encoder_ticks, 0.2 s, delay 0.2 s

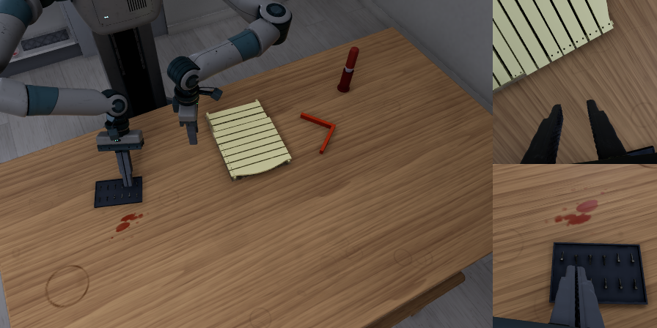R joints 94 33 -124 121 -133 75 -52, 594 -200 36, 46 -17 -87, -42 -91 -5, 2. L joints 82 20 -85 99 -97 94 142, 584 36 130, 0 1 -100, 90 -44 0, 36. Torso joints 670. Base. Camera 1363 -198 1133, -50 27 -82, 46 89 2
3116,2420,637,3426,533,2901,1453,2,2986,2279,1082,3179,944,3114,3666,36,670,0,0,2048

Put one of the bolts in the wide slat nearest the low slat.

3069,2489,741,3456,533,2822,1618,0,2972,2260,1078,3179,931,3110,3760,36,670,0,0,2048
